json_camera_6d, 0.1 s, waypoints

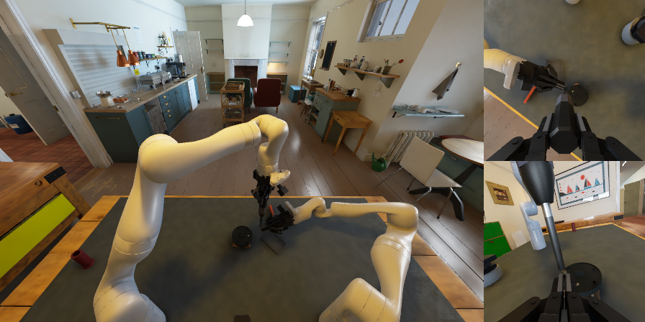R 113 332 808, -95 28 -15, -25 -38 89, 2. L 92 152 674, 0 82 57, -76 38 -54, 32. Camera 843, 0 -82 -58
{"right": {"position": [0.113, 0.332, 0.808], "rotation": [-0.198, -0.883, -0.426, -0.249, -0.375, 0.893], "gripper": 0.002}, "left": {"position": [0.092, 0.152, 0.674], "rotation": [0.655, 0.434, -0.619, -0.756, 0.377, -0.535], "gripper": 0.032}}

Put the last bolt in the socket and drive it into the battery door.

{"right": {"position": [0.114, 0.328, 0.805], "rotation": [-0.206, -0.878, -0.432, -0.248, -0.380, 0.891], "gripper": 0.000}, "left": {"position": [0.092, 0.151, 0.673], "rotation": [0.648, 0.438, -0.623, -0.762, 0.373, -0.530], "gripper": 0.022}}
